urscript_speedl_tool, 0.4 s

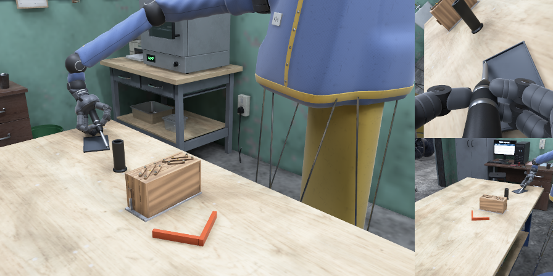R -428 541 1485, 51 46 -73, -78 60 -17, 15, tips 0 -23 159, 15 15 158, -15 14 160. Base. Camera 593, 0 37 93, 100 0 0

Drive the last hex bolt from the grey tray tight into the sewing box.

speedl(in_tool([0.000, -0.001, 0.002, -0.02, -0.01, -0.23]), a=5)
rq_move(254)
set_thumb([0.000, 0.000, 0.000])
set_index([0.000, 0.000, 0.000])
set_middle([0.000, -0.002, -0.005])
set_base([0.000, 0.000, 0.000])
